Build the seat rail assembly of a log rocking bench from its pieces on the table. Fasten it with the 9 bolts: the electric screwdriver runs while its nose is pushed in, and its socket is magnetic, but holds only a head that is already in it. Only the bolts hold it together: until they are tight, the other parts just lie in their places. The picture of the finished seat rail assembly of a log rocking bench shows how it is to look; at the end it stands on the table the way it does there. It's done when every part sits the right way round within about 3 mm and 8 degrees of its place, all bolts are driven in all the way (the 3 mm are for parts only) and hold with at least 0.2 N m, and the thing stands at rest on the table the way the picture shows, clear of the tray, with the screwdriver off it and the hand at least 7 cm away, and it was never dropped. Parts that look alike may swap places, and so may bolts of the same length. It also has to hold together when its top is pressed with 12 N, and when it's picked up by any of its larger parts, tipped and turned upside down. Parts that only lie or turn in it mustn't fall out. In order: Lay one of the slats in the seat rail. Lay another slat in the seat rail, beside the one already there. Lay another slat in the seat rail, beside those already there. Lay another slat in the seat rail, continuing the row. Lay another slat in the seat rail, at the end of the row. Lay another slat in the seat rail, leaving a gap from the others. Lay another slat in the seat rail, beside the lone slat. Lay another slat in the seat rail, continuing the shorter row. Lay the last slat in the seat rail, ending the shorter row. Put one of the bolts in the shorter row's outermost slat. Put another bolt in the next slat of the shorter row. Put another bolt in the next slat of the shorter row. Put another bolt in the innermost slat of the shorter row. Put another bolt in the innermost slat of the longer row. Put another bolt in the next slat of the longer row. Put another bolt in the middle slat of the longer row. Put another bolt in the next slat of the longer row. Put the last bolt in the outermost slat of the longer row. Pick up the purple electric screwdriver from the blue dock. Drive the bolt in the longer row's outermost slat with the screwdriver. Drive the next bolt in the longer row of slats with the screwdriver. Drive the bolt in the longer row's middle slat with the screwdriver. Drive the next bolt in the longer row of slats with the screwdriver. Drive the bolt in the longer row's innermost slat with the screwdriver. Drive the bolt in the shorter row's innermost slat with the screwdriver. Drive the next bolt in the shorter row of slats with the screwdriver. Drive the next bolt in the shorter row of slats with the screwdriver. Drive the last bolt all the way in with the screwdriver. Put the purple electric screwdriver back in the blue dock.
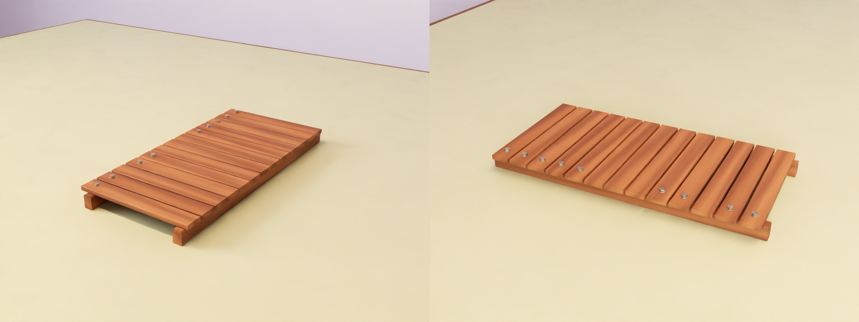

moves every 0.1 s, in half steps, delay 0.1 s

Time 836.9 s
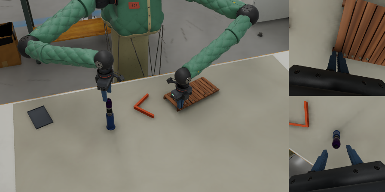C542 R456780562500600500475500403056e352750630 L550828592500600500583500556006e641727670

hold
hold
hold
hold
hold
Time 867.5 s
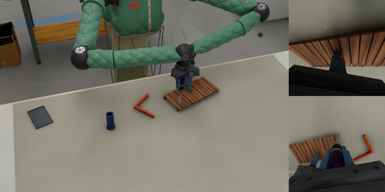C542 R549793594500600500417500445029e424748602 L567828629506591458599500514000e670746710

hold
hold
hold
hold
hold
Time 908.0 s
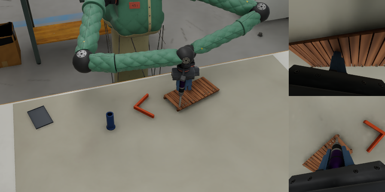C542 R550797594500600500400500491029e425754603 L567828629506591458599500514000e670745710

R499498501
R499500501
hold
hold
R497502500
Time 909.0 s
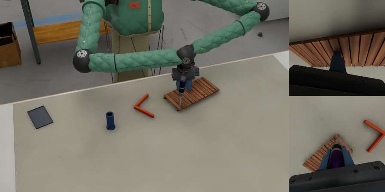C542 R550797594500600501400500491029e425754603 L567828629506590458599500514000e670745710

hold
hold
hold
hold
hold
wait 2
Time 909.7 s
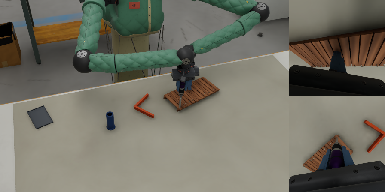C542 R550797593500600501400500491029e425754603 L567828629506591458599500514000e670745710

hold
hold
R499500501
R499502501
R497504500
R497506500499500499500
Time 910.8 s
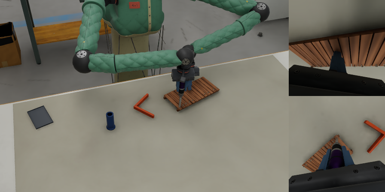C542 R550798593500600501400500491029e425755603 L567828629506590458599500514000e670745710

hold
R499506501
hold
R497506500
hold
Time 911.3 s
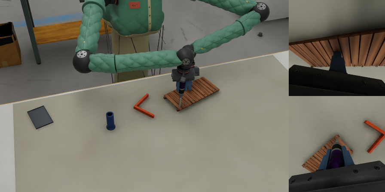C542 R550798593500600500400500491029e425755603 L567828629506590458599500514000e670745710

hold
R499506501
hold
hold
R497506500
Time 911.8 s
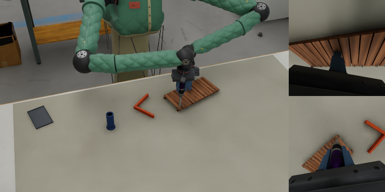C542 R550799593500600500400500491029e425755603 L567828629506590458599500514000e670745710

hold
hold
R499506501
hold
hold
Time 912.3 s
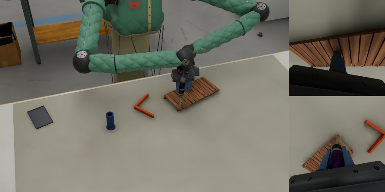C542 R550799593500600500400500491029e425755603 L567828629506590458599500514000e670745710

R497506500
hold
hold
R499506501
R499508501
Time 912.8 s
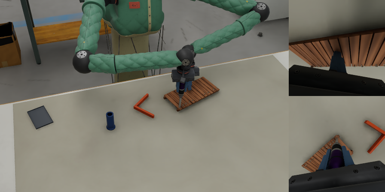C542 R550799593500600501400500491029e425755603 L567828629506590458599500514000e670745710

hold
hold
hold
hold
hold
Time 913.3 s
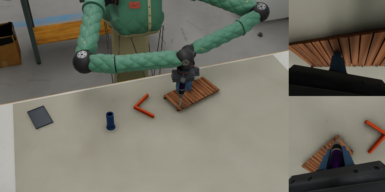C542 R550799593500600500400500491029e425755603 L567828629506590458599500514000e670745710

hold
Re507532507
hold
R497506500499500499490
R497504500500502500490
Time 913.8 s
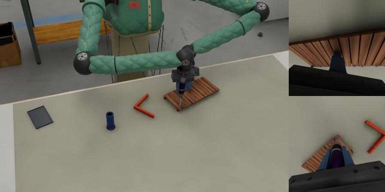C542 R550799593500600500400500491029e425759604 L567828629506591458599500514000e670745710

R499506501500502500490
R499506501499500499490
hold
R497506500
hold
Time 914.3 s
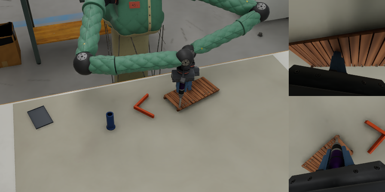C542 R550799593500600501400500491029e425759604 L567828629506591458599500514000e670745710

R499508501
hold
hold
hold
hold
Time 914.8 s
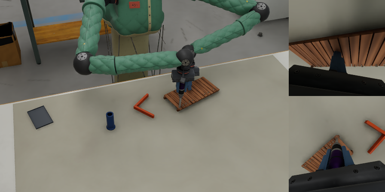C542 R550800593500600500400500491029e425759604 L567828629506590458599500514000e670745710

hold
hold
hold
hold
hold
hold
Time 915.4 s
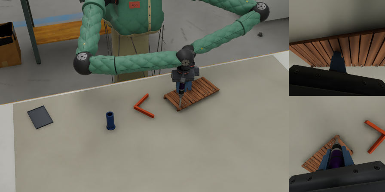C542 R550800593500600500400500491029e425759604 L567828629506590458599500514000e670745710

hold
hold
hold
hold
hold
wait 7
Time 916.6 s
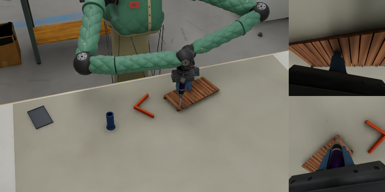C542 R550800593500600500400500491029e425759604 L567828629506590458599500514000e670745710

hold
hold
hold
hold
hold
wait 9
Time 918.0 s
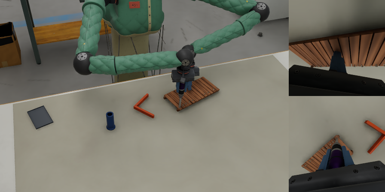C542 R550800593500600500400500491029e425759604 L567828629506590458599500514000e670745710

hold
hold
hold
hold
hold
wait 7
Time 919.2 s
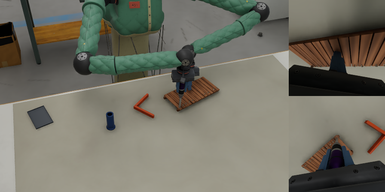C542 R550800593500600500400500491029e425759604 L567828629506590458599500514000e670745710

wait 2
R499506501
R499500501
R499494501
R497484500
R499474501
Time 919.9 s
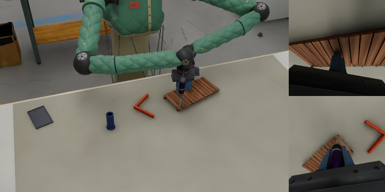C542 R550798593500600501400500491029e425758604 L567828629506591458599500514000e670745710

R506462508
R513458518499500501500
R519474523
R522490523
R513500515
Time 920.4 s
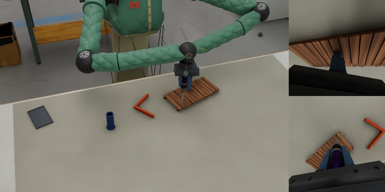C542 R554792597500600500400500491029e429755603 L567828629506591458599500514000e670745710

hold
hold
hold
hold
hold
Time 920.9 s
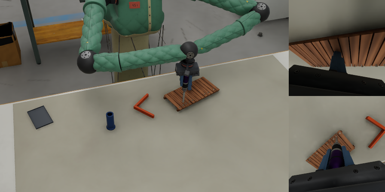C542 R555792598500600500400500491029e430755603 L567828629506591458599500514000e670745710

hold
hold
hold
hold
hold
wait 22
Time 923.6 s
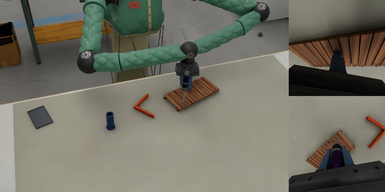C542 R555792598500600500400500491029e430755603 L567828629506591458599500514000e670745710

hold
hold
hold
hold
hold
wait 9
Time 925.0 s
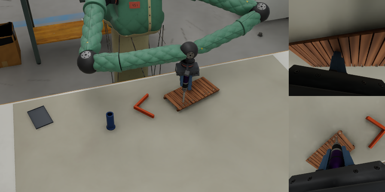C542 R555792598500600500400500491029e430755603 L567828629506591458599500514000e670745710

hold
hold
hold
hold
hold
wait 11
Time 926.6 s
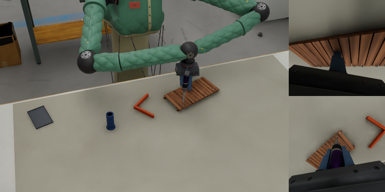C542 R555792598500600500400500491029e430755603 L567828629506591458599500514000e670745710

hold
hold
hold
hold
hold
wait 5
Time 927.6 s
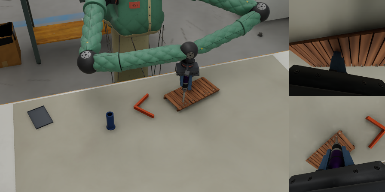C542 R555792598500600500400500491029e430755603 L567828629506591458599500514000e670745710

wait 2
R500500500
R501508499
R503514497
R500514497
R497508500
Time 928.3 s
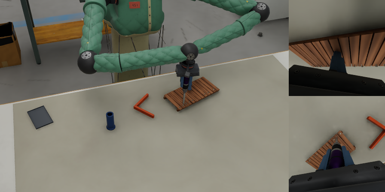C542 R556794597500600500400500491029e431756603 L567828629506591458599500514000e670745710

R497502500
R499500501
hold
R499498501
R499498501
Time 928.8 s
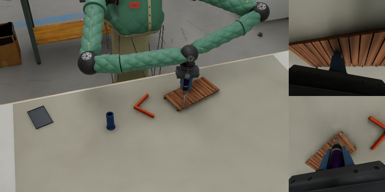C542 R556797597500600500400500491029e431757603 L567828629506591458599500514000e670745710

hold
hold
hold
R497498500
hold
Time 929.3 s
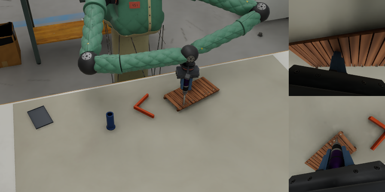C542 R556797597500600500400500491029e431757603 L567828629506591458599500514000e670745710

R496496499
R496496499
R493498499
hold
R497496500
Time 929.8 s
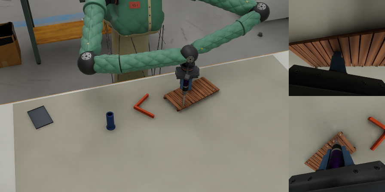C542 R555797597500600500400500491029e430758604 L567828629506591458599500514000e670745710

hold
hold
hold
R499496501499500499500
hold
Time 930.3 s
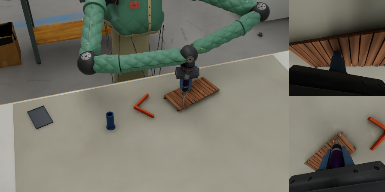C542 R555797597500600500400500491029e430758604 L567828629506591458599500514000e670745710

hold
hold
R499500501
R499506501
R497510500
hold
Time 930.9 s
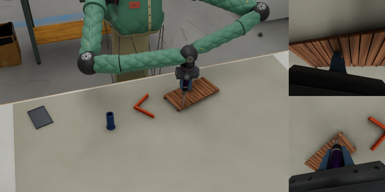C542 R555798597500600500400500491029e430758604 L567828629506590458599500514000e670745710

hold
hold
R499506501
hold
R499506501
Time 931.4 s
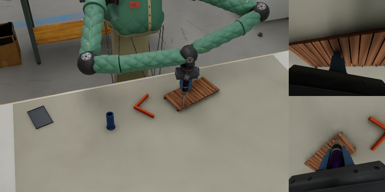C542 R555798597500600500400500491029e430758604 L567828629506590458599500514000e670745710

R499506501
R499508501
hold
R497506500
hold
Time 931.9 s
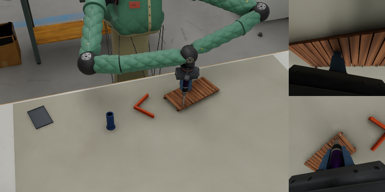C542 R555798597500600500400500491029e430758604 L567828629506590458599500514000e670745710

hold
R499506501
R499508501
hold
hold
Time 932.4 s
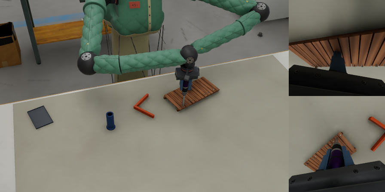C542 R555799597500600500400500491029e430758604 L567828629506590458599500514000e670745710

hold
hold
hold
R497508500
hold
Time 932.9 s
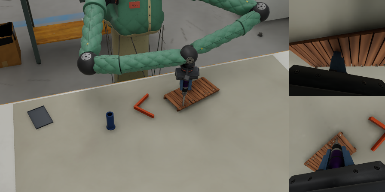C542 R555799597500600500400500491029e430758604 L567828629506590458599500514000e670745710

hold
R499506501
hold
R499508501
hold
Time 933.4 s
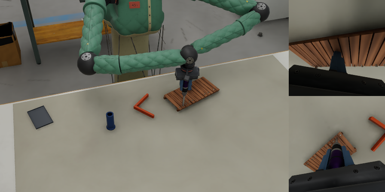C542 R555799597500600500400500491029e430759604 L567828629506590458599500514000e670745710

hold
hold
hold
hold
hold
